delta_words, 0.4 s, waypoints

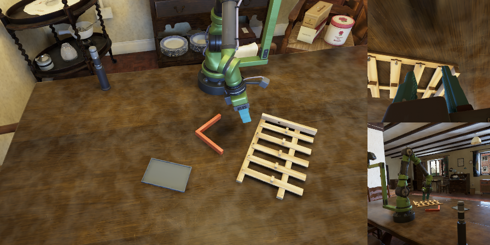R 193 650 615, 35 94 -2, 2 1 100, 40. Camera 1508, -3 74 67, 100 4 0

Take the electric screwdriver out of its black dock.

R left 144 up 31 near 5 tipaway 2 cw 14 tipleft 10 open 12
